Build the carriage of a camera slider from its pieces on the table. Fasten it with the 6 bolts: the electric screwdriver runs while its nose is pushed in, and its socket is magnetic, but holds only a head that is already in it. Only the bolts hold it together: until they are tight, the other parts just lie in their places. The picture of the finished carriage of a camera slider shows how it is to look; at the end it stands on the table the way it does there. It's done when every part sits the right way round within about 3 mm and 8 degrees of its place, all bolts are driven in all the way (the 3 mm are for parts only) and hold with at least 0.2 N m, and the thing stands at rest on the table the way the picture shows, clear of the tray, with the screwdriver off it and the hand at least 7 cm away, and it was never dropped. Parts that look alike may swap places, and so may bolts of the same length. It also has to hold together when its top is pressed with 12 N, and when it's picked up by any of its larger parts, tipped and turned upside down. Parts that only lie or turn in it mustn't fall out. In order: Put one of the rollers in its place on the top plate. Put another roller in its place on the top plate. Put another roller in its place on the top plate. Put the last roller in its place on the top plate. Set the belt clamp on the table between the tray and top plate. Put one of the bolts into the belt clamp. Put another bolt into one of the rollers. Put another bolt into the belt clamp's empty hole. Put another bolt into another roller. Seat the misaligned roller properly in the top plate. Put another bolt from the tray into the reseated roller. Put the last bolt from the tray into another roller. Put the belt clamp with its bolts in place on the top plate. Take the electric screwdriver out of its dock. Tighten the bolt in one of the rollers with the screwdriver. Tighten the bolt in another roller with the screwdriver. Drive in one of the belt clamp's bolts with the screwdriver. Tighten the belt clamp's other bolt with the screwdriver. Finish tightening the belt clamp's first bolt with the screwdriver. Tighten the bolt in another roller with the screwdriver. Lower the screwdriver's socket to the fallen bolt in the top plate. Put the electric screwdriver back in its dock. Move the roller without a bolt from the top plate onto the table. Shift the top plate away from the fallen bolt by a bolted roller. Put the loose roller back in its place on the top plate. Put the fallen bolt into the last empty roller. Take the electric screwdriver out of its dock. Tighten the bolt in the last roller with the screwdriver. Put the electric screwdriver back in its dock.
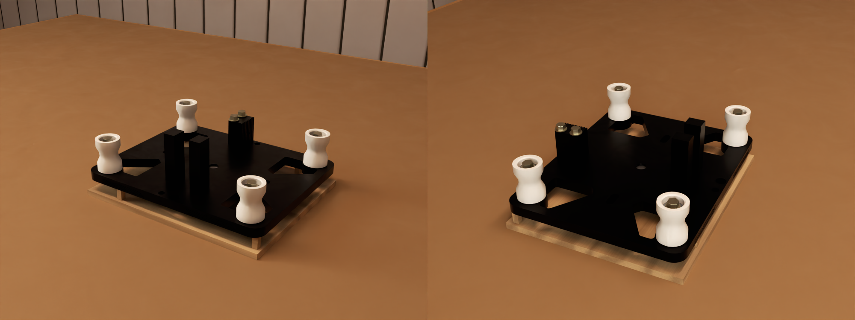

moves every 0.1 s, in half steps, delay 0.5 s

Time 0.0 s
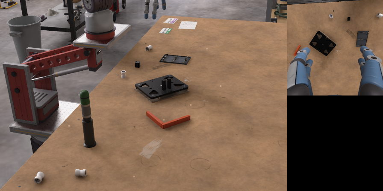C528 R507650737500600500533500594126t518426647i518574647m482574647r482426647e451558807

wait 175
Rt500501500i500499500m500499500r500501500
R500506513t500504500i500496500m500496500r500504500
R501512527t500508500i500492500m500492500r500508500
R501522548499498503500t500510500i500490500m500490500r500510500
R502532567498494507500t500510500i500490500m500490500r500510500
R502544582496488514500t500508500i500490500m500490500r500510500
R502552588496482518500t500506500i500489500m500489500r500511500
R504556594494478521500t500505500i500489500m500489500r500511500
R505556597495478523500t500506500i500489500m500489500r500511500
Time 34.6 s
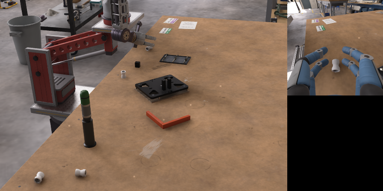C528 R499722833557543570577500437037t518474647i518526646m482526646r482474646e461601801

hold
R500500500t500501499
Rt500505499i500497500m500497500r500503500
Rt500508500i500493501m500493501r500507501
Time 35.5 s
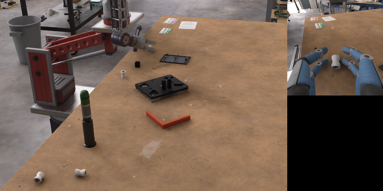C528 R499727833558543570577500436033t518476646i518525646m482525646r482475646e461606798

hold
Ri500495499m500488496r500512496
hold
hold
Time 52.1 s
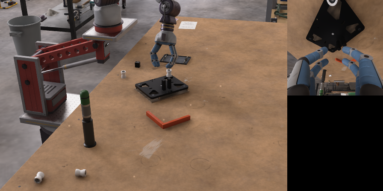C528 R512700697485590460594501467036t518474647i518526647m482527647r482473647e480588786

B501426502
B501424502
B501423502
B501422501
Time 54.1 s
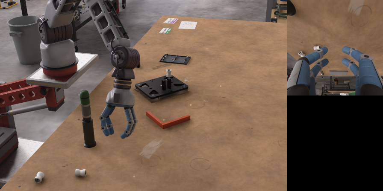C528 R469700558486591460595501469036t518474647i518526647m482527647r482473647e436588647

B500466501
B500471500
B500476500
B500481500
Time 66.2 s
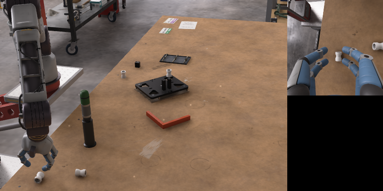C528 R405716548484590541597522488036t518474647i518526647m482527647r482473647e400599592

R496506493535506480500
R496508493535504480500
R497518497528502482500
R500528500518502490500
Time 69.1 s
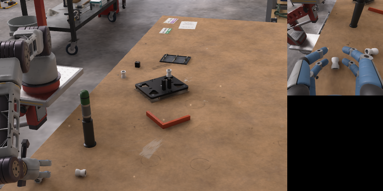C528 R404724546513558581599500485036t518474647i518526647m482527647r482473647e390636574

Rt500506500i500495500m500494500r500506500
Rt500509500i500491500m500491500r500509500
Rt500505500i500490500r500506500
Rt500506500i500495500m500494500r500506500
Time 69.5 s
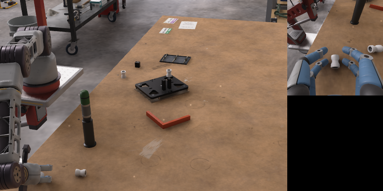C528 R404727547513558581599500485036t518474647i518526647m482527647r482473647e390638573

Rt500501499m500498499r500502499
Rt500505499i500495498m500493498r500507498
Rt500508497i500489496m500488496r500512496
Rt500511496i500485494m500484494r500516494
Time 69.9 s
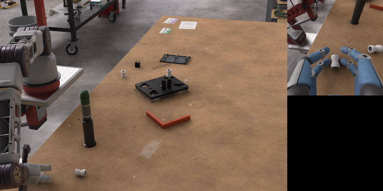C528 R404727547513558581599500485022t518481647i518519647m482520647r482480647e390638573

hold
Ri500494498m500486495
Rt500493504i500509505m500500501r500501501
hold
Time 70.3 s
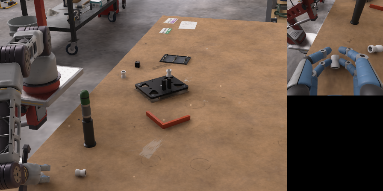C528 R404727547513558581599500485011t518486646i518513645m482516646r482484646e390638573

Rt500494503
Ri500504501m500498500r500503500
Rr500503499
Rm500497500r500504499
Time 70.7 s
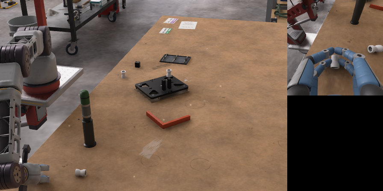C528 R404727547513558581599500485000t518492644i518506643m482515646r482484646e390638573

Rm500497499
Rm500496499
Rr500504499
Rm500496498r500504498
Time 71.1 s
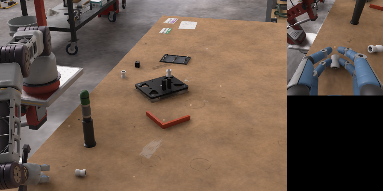C528 R404727547513558581599500485013t518486647i518514647m482517647r482483648e390638573

Rr500505498
Rm500495498
Rr500505498
hold
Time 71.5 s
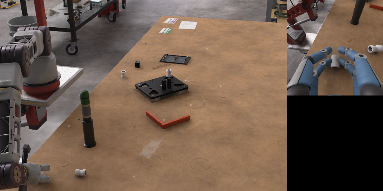C528 R404727547513558581599500485013t518486647i518515647m482516647r482484647e390638573

hold
Rm500494498r500506498
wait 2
Rm500493498
hold
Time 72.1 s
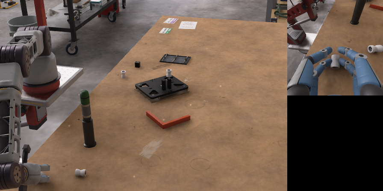C528 R404727547513558581599500485013t518486647i518515647m482516647r482484647e390638573

Rr500507498
Rm500493498
hold
R501494502t500503500i500497500m500497499r500503499
R503478501t500506500i500494500m500499500r500501500
R509460508501500502500
R532450525502498506500t500506500i500494500
R556454548506498511500t500505499i500494499
R576466563506502517500t500502499i500497498m500496498r500505498
R582478567506510525500t500503498i500494497m500490497r500510497
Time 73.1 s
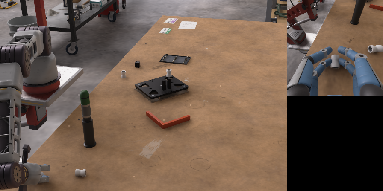C528 R404726547513558581599500485011t518487647i518514647m482516647r482484647e390636574

R584484567504516530500t500507496i500489494m500485494r500515494
R581488564503518533500t500509495i500487493m500483493r500517493
R580488562499518536500t500508496i500487494
R580492562499518536500i500488494
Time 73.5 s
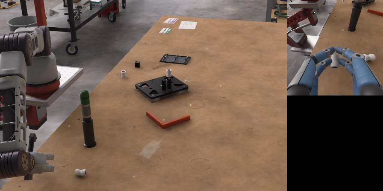C528 R412717554509556582599506485000t518494647i518507647m482517647r482483647e397625578

R581494564498516537500
R581498564496514537500
R583498565493512536500
R582498567491512537500
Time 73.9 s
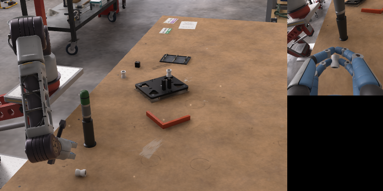C528 R429714567505556582593527475000t518495645i518506645m482515647r482485647e408615584

R580498568489510537500
R580500568487508538500
R577502571487508536500
R575504572484506535500
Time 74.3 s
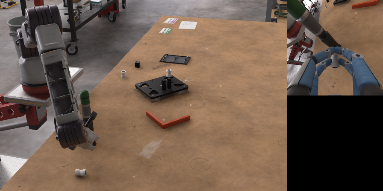C528 R446713580499559581579550465000t518495645i518506645m482515647r482485647e421609592

R573500566482506534500
R575502566480504534500
R572502569477504533500
R570506576477504531500
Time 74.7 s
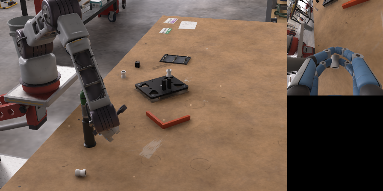C528 R462714594487564576561566455000t518495645i518506645m482515647r482485647e434606602

R565504579474506530500
R564504582474506530500
R564500584474508528500
R565500586471508527500
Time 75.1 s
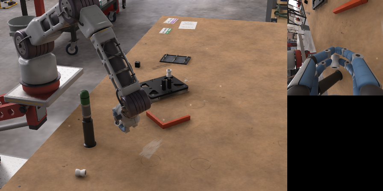C528 R477714608473569568542572444000t518495645i518506645m482515646r482485647e447605615

R565498586470510525500
R565500586470512525500
R565502586470514523500
R565506588469514521500
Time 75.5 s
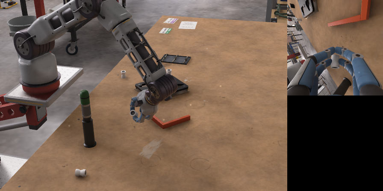C528 R490715624460573556524567430000t518495645i518506645m482515646r482485647e459605629

R561504587470516518500
R558502586470520517500
R557498586470522517500
R557500586472524516500
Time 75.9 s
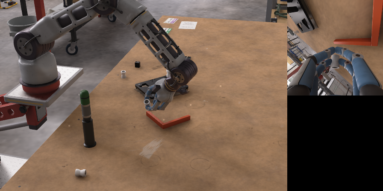C528 R503715642450575543507553416000t518495645i518506645m482515646r482485647e468608644

R556504585473524513500
R557504586474526511500
R559502592475524508500
R559500594478520503500
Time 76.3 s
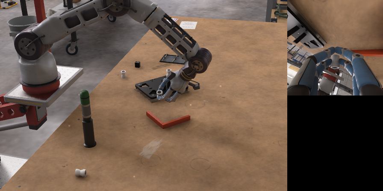C528 R516716660445577533490533406000t518495645i518506645m482515646r482485647e475614658

R555502589485510499500
R549506576490504495500
R541516560496498493500
R530520545500496494500
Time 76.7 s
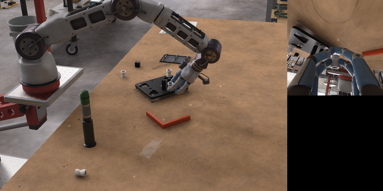C528 R528716677443577527471512405000t518495645i518506645m482515646r482485647e481624669

R517528524501498496500
R507526508
R502516499
hold
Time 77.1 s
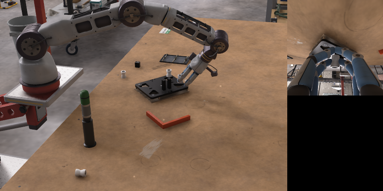C528 R539717695445581522465503406000t518495645i518506645m482515646r482485647e485634680

hold
hold
hold
hold
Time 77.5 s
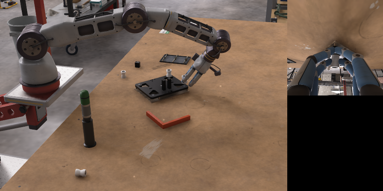C528 R542722699447582522467503406000t518495645i518506645m482515646r482485647e486640681

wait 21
R500504500503500501500
R499510498505500503500
R501516497508500504500
R499514498
R498512501503500501500
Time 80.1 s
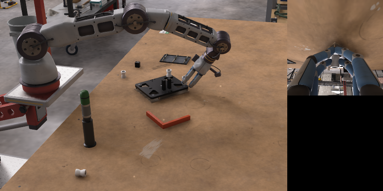C528 R542722699447582522467504406000t518495645i518506645m482515646r482485647e486640681

hold
hold
R500500500
hold
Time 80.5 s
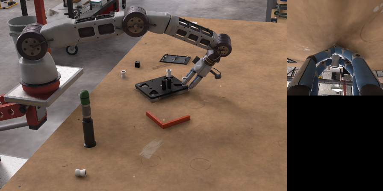C528 R542725699446580525467506406000t518495645i518506645m482515646r482485647e486644680

hold
hold
hold
hold
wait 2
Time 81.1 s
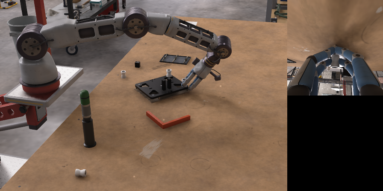C528 R542725699446580525466507406000t518495645i518506645m482515646r482485647e486644680

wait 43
Rt500506497i500490495m500486494r500514494
Rt500496499i500501498m500495497r500505497
Rt500484501i500515501m500507500r500494500
Rt500481501i500521502m500511500r500489500
Rt500484502m500512501r500488501
Rm500508500r500492500
Ri500504500m500503500r500497500
Rt500499500
R500494500
R500482500
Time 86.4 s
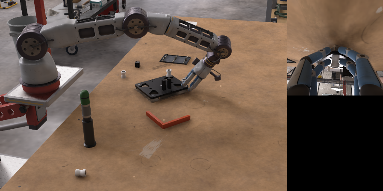C528 R542725699446580525466507406030t518477646i518522646m482524646r482476647e486644680

R500468500
R501454502
R501444502
R498440501
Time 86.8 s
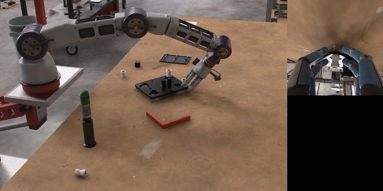C528 R542725699446580525466507406036t518474647i518526647m482527646r482473647e486644680

R497444499
R500452500
R502466499
R500482500
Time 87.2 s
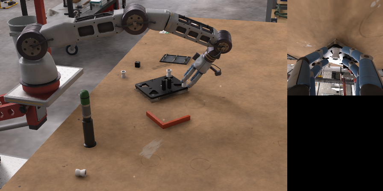C528 R542716699446580525466507406036t518474647i518526647m482527646r482473647e485638680

R500494500
hold
hold
hold
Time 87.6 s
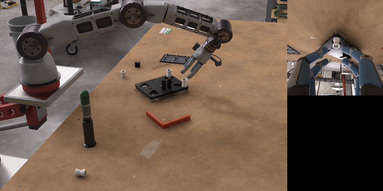C528 R542706699446580525466507406036t518474647i518526647m482527646r482473647e484633680

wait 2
B500501500
B500510500
B500523500
B500533500
B500532500
B500519500
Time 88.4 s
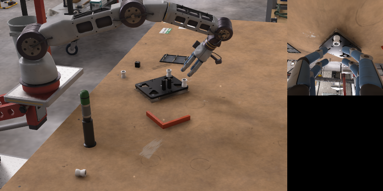C528 R542706699446580525466507406036t518474647i518526647m482527646r482473647e484632680

hold
hold
hold
hold
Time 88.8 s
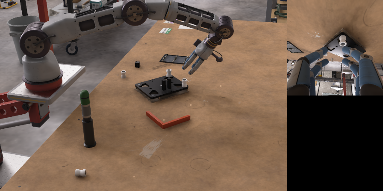C528 R545706708446580525466507406036t518474647i518526647m482527646r482473647e487632691

hold
hold
hold
hold
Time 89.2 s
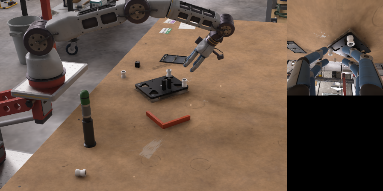C528 R546706711446580525466507406036t518474647i518526647m482527646r482473647e488632692

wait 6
R491494503
R478486510
R454484520500494494500
R432492529499488490500
R411496536499480484500
R401506540499476477500
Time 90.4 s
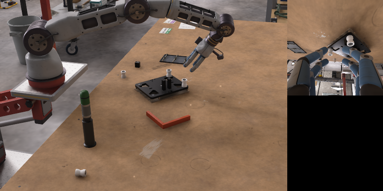C528 R545706711446580525466507406036t518474647i518526647m482527646r482473647e487631692

R395508538497472473500
R391512533497470473500
R390514531497470473500
R393514532499470473500
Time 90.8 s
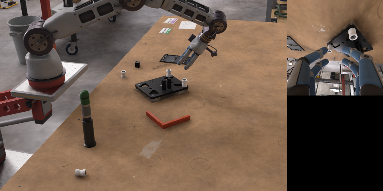C528 R535703715448583522472508404036t518474647i518526647m482527646r482473647e479610696

R393512534498470475500
R390508537498470475500
R391506539497470473500
R393506540499472473500
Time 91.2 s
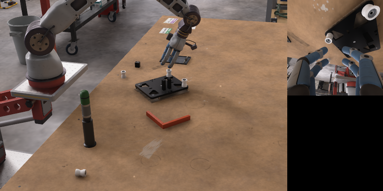C528 R513706723461591512494510401036t518474647i518526647m482527646r482473647e462588703

R398514541500472475500
R401520540498472475500
R414528533497476480500
R427532527500484487500
